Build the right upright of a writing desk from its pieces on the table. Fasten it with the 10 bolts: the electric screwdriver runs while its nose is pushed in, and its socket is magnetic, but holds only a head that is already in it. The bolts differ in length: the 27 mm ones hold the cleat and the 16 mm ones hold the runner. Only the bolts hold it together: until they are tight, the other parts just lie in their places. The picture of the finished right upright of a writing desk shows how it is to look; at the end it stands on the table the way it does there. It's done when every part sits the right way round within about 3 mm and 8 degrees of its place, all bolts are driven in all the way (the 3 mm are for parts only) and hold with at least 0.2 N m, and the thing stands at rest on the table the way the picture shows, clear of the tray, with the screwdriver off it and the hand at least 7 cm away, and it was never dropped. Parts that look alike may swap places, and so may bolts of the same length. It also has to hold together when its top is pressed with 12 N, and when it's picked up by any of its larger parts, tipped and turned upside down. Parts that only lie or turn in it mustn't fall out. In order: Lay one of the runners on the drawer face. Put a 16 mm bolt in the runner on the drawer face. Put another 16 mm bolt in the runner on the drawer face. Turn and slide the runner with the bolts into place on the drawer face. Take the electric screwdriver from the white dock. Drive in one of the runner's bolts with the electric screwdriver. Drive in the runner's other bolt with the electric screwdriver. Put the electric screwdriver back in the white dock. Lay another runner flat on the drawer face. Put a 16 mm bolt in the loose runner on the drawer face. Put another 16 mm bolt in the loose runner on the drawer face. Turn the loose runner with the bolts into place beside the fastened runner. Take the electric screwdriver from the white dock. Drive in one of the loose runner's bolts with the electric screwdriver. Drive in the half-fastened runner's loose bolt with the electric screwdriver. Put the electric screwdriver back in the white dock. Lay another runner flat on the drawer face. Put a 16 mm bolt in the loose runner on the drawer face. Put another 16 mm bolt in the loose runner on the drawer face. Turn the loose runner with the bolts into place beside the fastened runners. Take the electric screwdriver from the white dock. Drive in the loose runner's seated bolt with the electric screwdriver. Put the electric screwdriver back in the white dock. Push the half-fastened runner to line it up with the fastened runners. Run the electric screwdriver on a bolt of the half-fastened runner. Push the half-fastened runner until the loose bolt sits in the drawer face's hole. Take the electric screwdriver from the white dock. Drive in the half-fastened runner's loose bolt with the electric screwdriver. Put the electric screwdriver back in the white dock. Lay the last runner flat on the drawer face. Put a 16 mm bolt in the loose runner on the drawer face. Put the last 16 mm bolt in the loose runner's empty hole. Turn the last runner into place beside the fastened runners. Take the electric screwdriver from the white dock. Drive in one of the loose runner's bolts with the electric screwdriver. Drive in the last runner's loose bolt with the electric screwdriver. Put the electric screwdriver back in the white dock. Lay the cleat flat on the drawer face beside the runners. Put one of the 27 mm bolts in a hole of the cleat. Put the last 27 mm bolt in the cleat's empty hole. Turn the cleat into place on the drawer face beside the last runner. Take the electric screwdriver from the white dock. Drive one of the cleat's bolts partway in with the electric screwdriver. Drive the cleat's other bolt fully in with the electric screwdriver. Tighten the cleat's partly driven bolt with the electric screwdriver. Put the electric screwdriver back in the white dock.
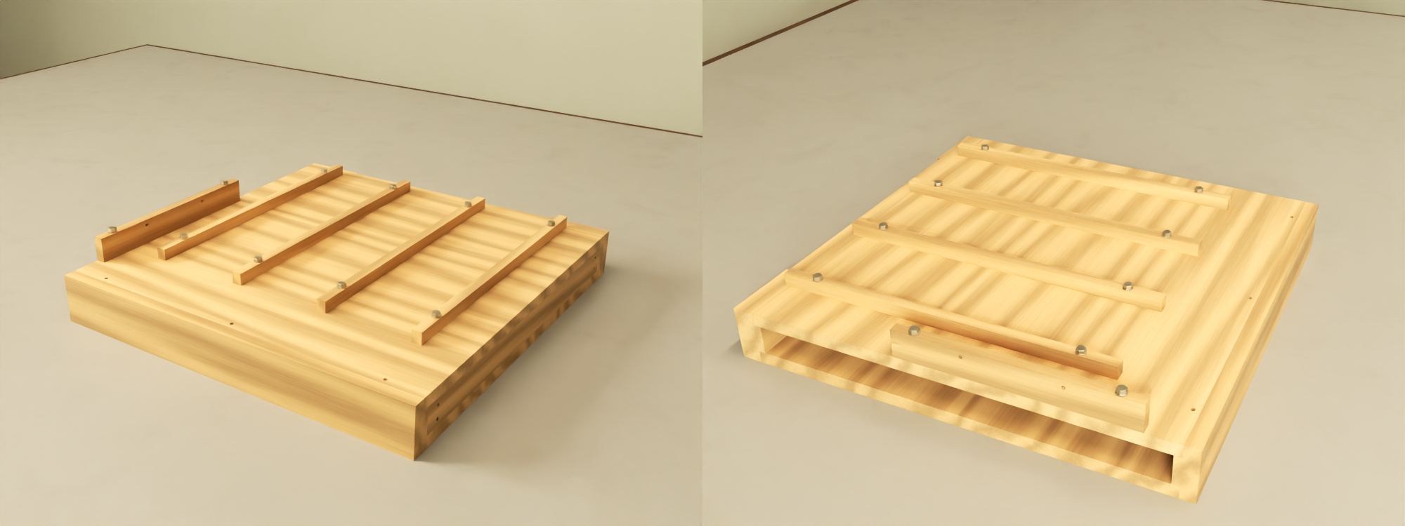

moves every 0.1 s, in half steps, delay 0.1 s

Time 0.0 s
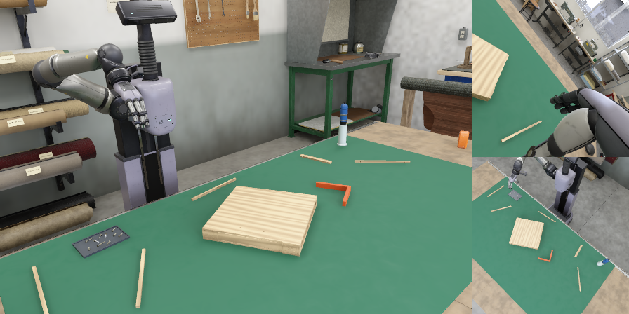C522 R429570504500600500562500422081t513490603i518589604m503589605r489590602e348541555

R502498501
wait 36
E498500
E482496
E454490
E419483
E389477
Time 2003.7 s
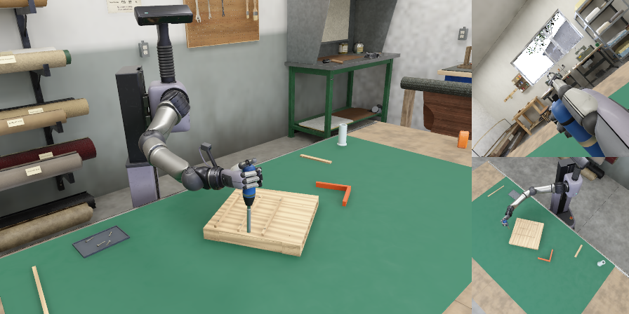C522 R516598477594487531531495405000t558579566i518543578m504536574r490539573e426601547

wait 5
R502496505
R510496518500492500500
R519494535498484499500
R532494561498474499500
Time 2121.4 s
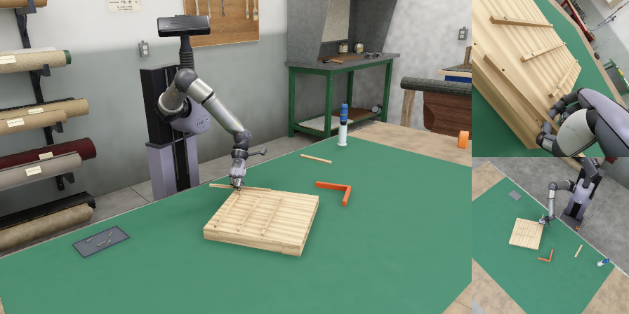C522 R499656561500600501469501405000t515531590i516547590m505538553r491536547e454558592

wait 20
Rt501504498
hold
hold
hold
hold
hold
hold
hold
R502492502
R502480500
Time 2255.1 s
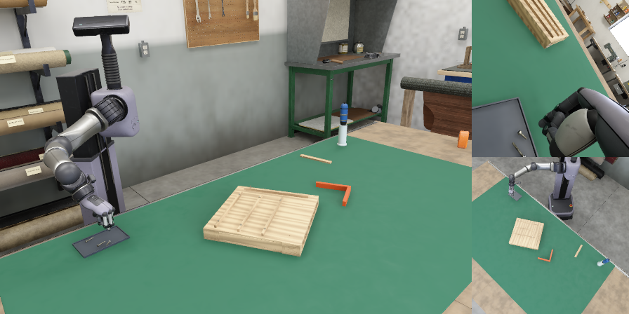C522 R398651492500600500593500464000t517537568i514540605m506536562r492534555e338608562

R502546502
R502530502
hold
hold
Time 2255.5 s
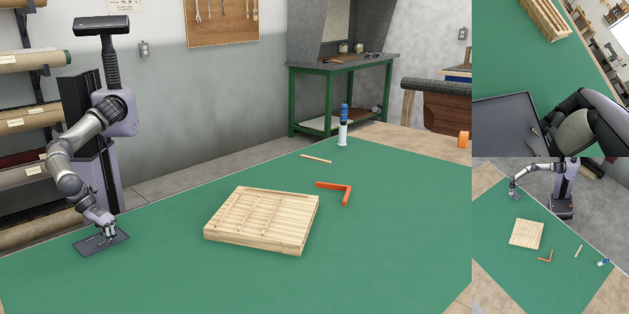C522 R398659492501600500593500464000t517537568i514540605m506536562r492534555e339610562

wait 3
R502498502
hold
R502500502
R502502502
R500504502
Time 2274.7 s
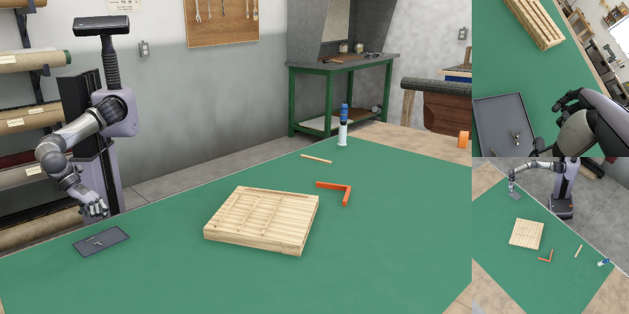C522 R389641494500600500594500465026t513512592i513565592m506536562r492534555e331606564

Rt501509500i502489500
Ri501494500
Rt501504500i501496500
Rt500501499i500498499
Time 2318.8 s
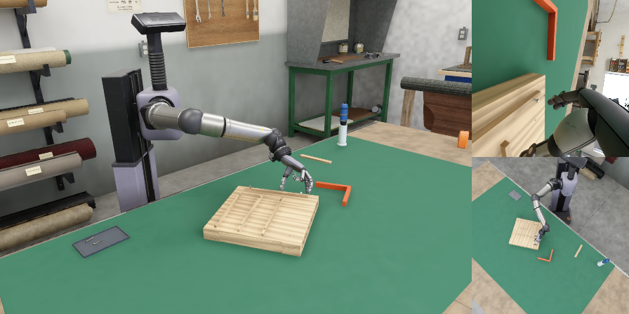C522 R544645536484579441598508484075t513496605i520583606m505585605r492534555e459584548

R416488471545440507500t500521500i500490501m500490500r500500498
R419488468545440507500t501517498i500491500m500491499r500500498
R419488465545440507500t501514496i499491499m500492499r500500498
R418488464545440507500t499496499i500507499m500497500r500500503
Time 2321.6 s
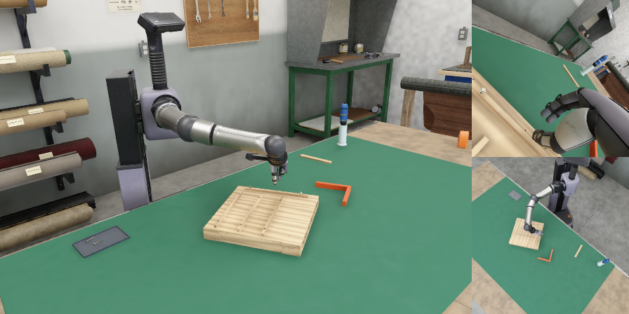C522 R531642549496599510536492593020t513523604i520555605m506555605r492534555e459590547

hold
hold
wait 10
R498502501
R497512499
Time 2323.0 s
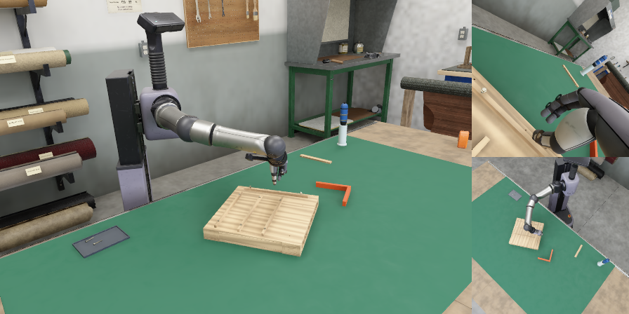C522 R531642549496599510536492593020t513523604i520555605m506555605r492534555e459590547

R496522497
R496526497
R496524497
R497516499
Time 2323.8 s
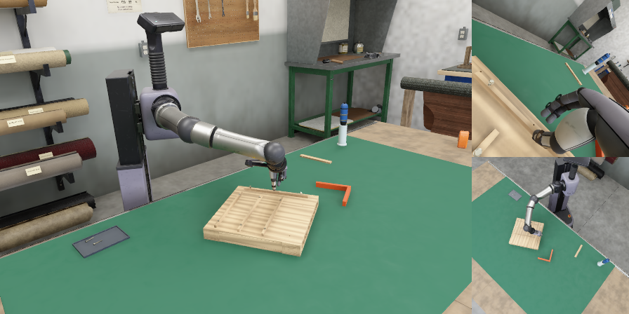C522 R530647548496599510536492593020t513523604i520555605m506555605r492534555e460591547

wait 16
R498504501500504500500
R496516502498510501500
R495526503498514501500
R495530504
R495526504500508500500
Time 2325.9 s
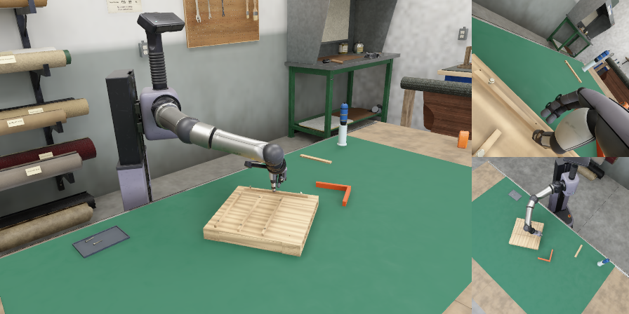C522 R530649548496599510539493592020t513523604i520555605m506555605r492534555e458591547

hold
R498508501
hold
hold
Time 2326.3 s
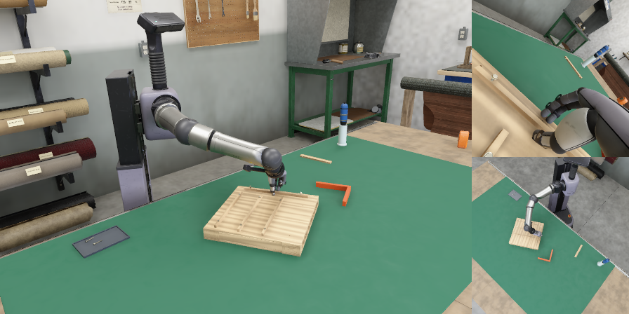C522 R530652548496599510542493590020t513523604i520555605m506555605r492534555e458592546

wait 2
Rt500504500i500496500m500495500
R499500503
Rt500504500i500495500m500495500
R500500504t500504500i500495500m500494500
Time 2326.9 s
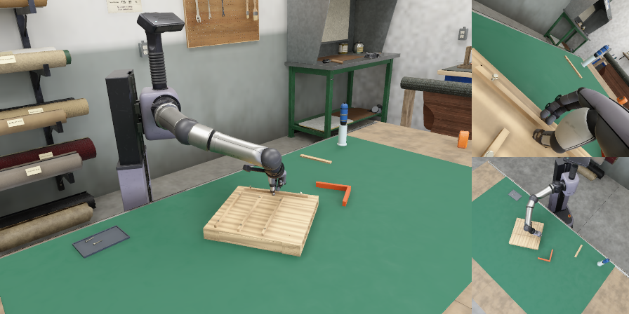C522 R530652548496599510543493590015t513525604i520552605m506552605r492534555e458592546

Rt500504500i500495500m500495500
Rt500504500i500495500m500494500
Rt500504500i500495500m500494500
Rt500499500i500495500m500499500
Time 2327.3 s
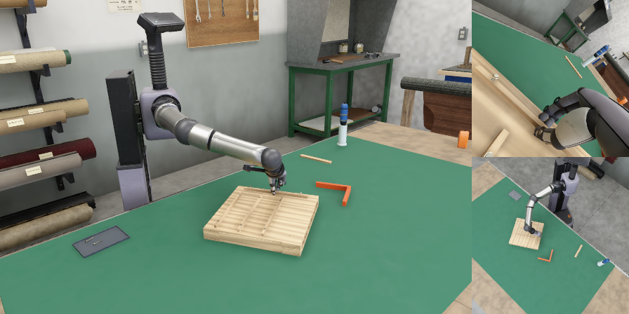C522 R530652548496599510543493590006t513528605i520547605m506546606r492534555e457592546

Rt500504498i500499499m499498498r500500499
Rt500505498r500500498
Rt500505499
Rr500500498
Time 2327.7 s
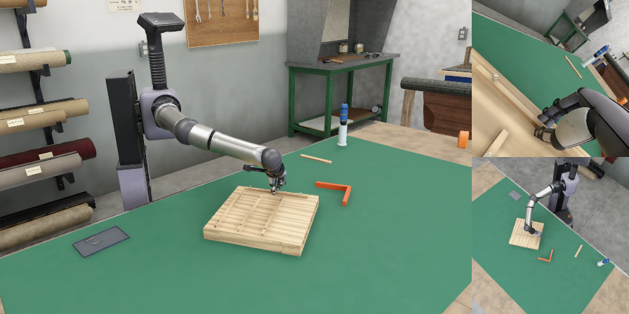C522 R530652548496599510543493590005t513528604i520545605m505545605r492534554e457592546

hold
Rr500500498
hold
hold
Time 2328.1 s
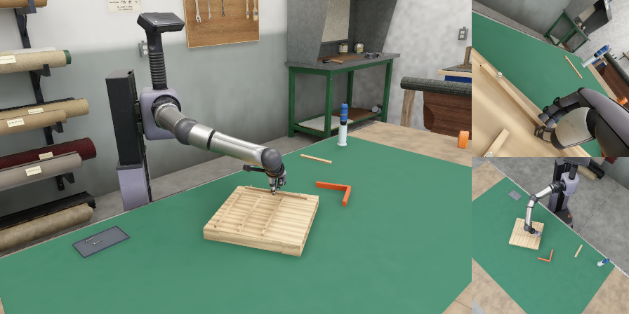C522 R530652548496599510543493590005t513528605i520546605m505545605r492534552e457592546

hold
hold
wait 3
Rm500499500
hold
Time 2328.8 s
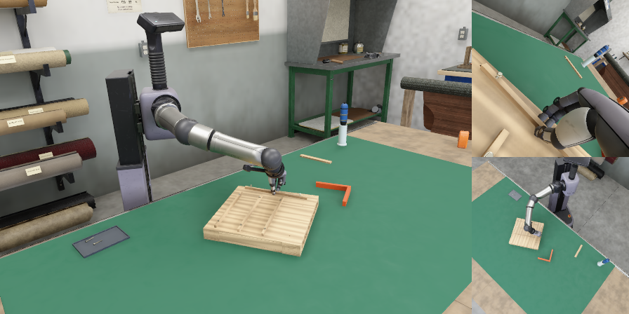C522 R530652548496599510543493590005t513528605i520546605m505545605r492534551e457592546

hold
Rm500498499
hold
hold
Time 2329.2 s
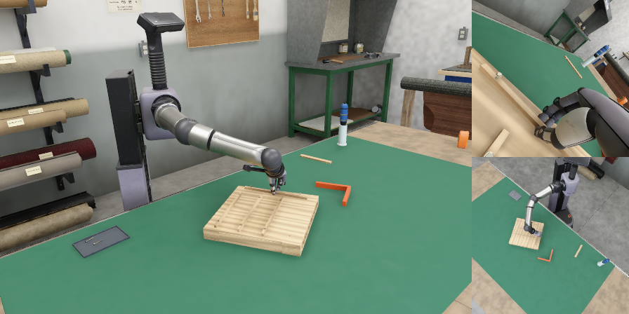C522 R530652548496599510543493590005t513528605i520546605m505546606r492534551e457592546

hold
hold
hold
hold
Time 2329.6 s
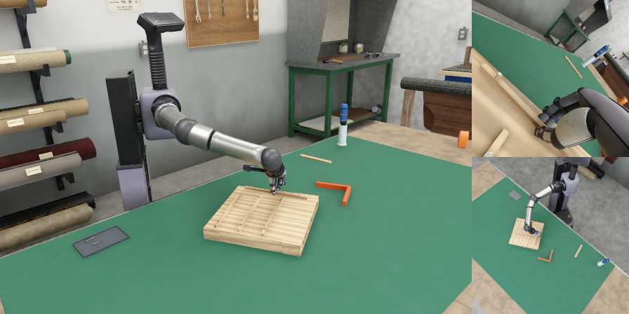C522 R530652548496599510543493590005t513528605i520546605m505546605r492534551e457592546

hold
hold
hold
hold
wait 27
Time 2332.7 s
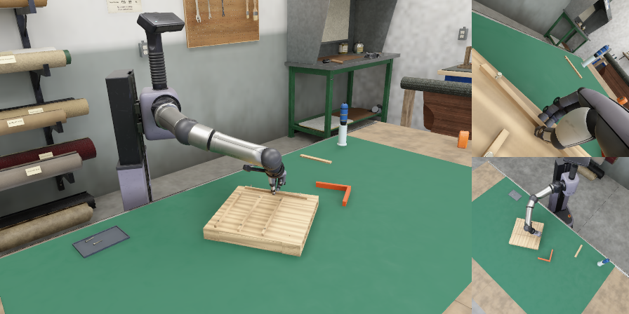C522 R530652548496599510543493590005t513528605i520546605m505546605r492534551e457592546

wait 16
R501496502t500505498i499498499
R499486503t500506498m500497499r500501500
R500472500r500501499
R500460500500502500500
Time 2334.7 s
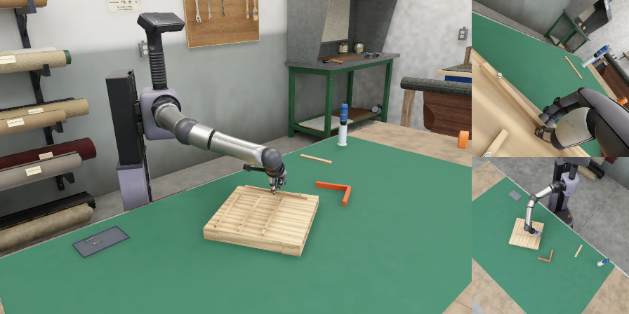C522 R530651548496599510543493590004t513529604i520546605m505546606r492534551e457592546

R501456493500508500500t500505499
R505462482500518500500
R508474470501530502500
R510486460499536503500
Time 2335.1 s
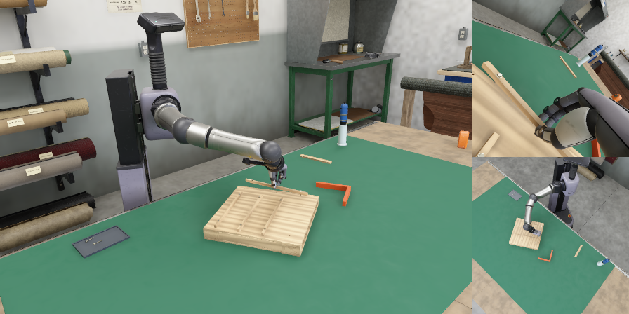C522 R530645547497599510547493588004t513529604i520546605m505545606r492535550e456591545

R511492457499540503500
R510496456498542501500
R508496456498542501500
R509496458498542501500i500498500
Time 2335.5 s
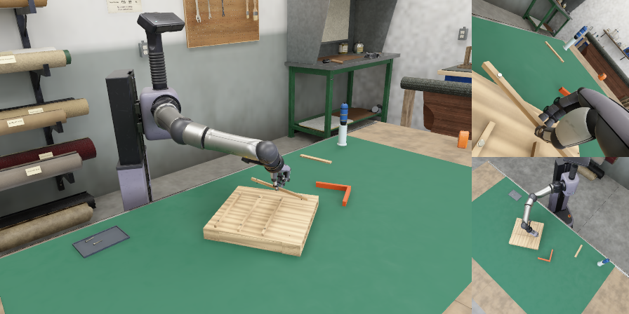C522 R532644540498599511565494576004t513529604i520546605m505546606r492535550e454591545

R511496457498542501500
R513498456498542501500
R513500456498542501500
R513500456498542501500
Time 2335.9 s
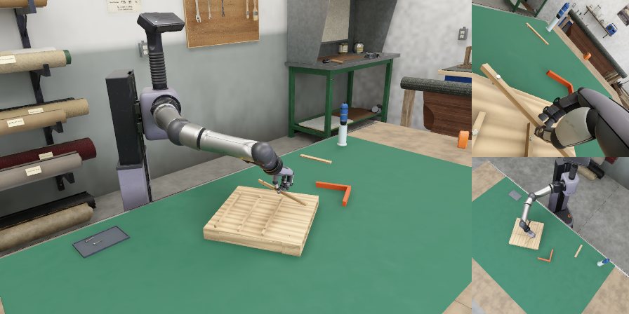C522 R534644533499599510581495559004t513529604i520546605m505546606r492535550e452591544

R513498456498542501500
R513498456498542501500
R513500456498542501500
R512500455499544503500i499497499
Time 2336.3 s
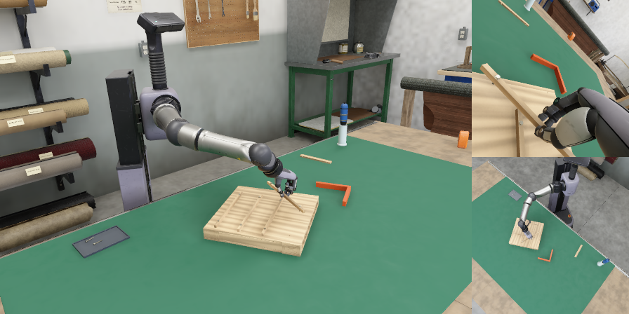C522 R537644526501600510592496539004t513529604i520546605m505546606r492535550e451591543

R512498455501544502500
R511498457498542501500
R511498457498542501500i500498499
R511498457498542501500
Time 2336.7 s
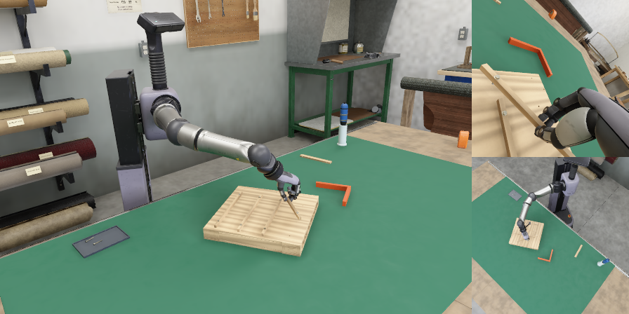C522 R539644518502600509599497516004t513529604i520546605m505545606r492535550e451591543

R513498456498542501500
R514498458498542501500
R514496458498542501500
R513496456498542501500
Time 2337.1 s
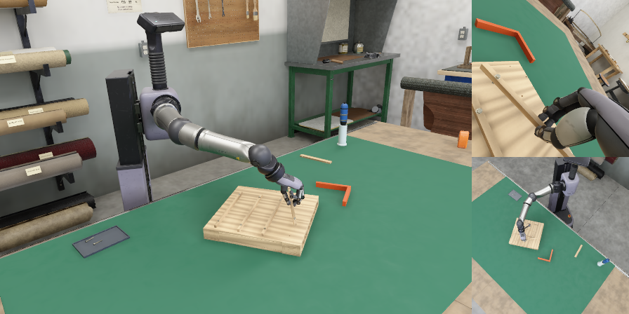C522 R541644511503600508600498493004t513529604i520546605m505546606r492535550e452591544

R511500457498540501500
R511508462498538501500
R507516468498532501500
R504522480
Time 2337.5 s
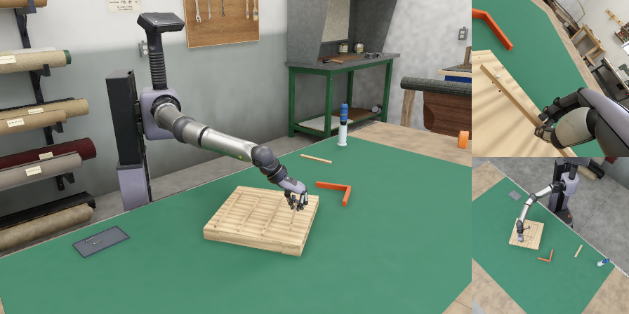C522 R543645504504600507596498472004t513529604i520546605m505546606r492535550e456590545

R502520490
R499514498500504500500
hold
hold
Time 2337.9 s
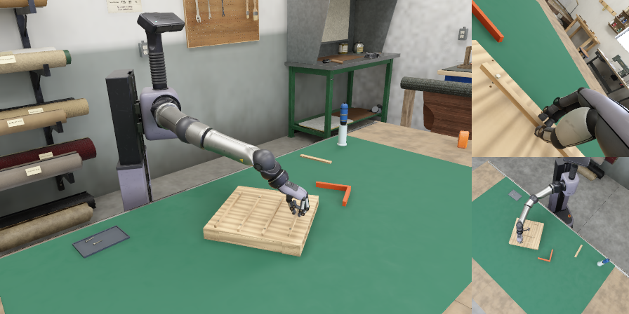C522 R543648502504600507594498466004t513529604i520546605m505546606r492535550e458591546

hold
hold
hold
hold
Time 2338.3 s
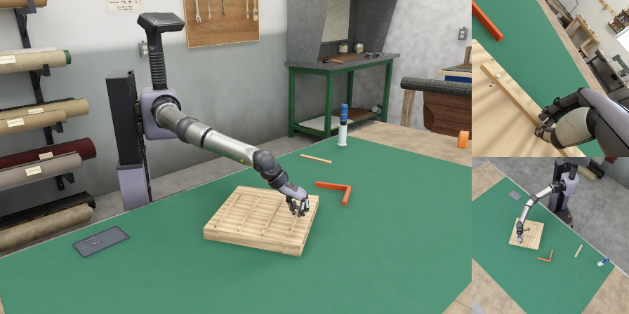C522 R543648502504600507594498466004t513529604i520546605m505546606r492535550e459591547

hold
hold
hold
hold
hold
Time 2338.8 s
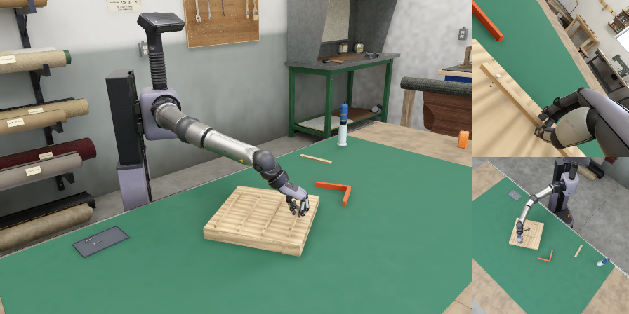C522 R543648502504600507594498466004t513529604i520546605m505546606r492535550e459591547

hold
hold
hold
hold
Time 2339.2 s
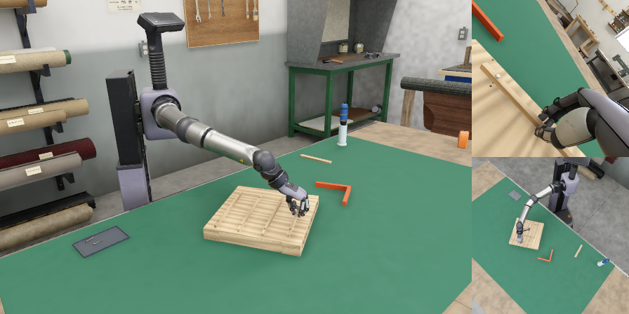C522 R543648502504600507594498466004t513529604i520546605m505546606r492535550e458591547

hold
hold
hold
hold
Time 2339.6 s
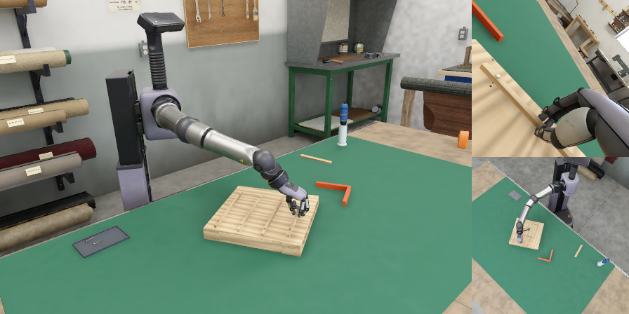C522 R543648502504600507594498466004t513529604i520546605m505546606r492535550e458591547

hold
hold
hold
hold
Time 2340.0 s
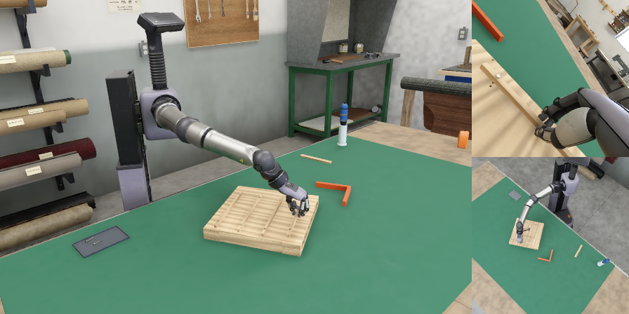C522 R543648502504600507594498466004t513529604i520546605m505546606r492535550e458591547

hold
hold
hold
hold
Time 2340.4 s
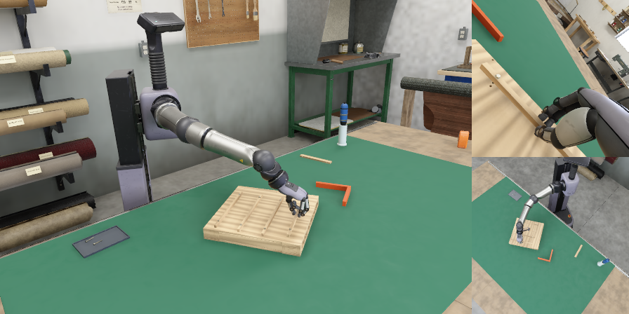C522 R543648502504600507594498466004t513529604i520546605m505546606r492535550e458591547

hold
hold
hold
hold
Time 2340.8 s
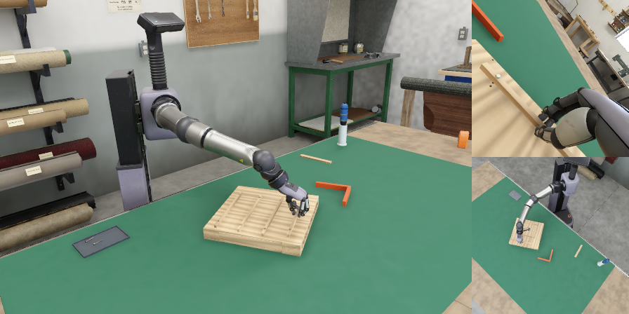C522 R543648502504600507594498466004t513529604i520546605m505546606r492535550e458591547

hold
hold
hold
hold
hold
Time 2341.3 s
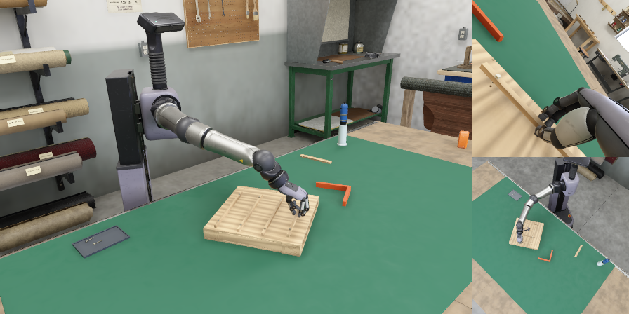C522 R543648502504600507594498466004t513529604i520546605m505546606r492535550e458591547

hold
hold
hold
hold
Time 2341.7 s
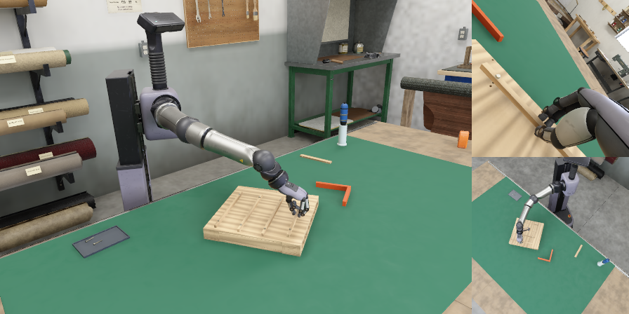C522 R543648502504600507594498466004t513529604i520546605m505546606r492535550e458591547

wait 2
R499500503498500501500t500504499
R497504504495502498500i499499500
R498506505494502496500t500503499m500498499r500500501
R495508504494502496500
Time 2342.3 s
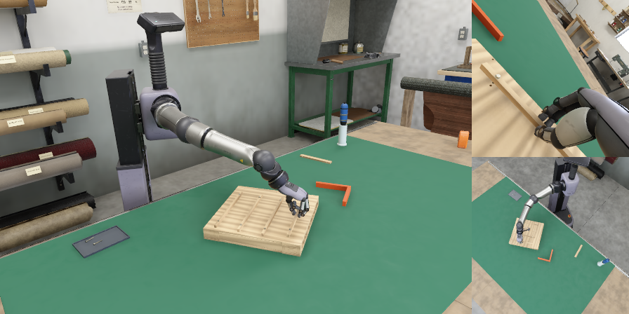C522 R543649502504600506594498465004t513529605i520546605m505545606r492535550e458591546

R497510504i500498499
R497512504t500503499r500499501
R499512503r500499501
R499510503i500499500
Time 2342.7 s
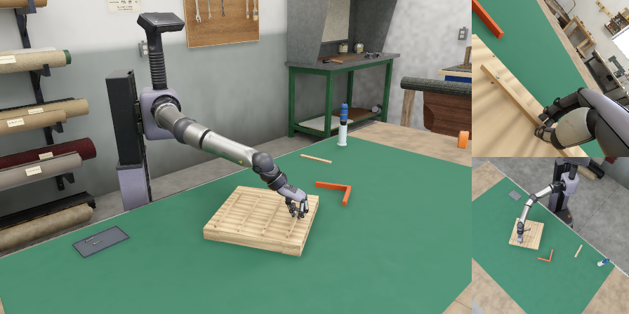C522 R543650502506600504593496465005t513528604i520546605m505545606r492535552e456591546

R499506503r500500501
hold
hold
Rt500502500
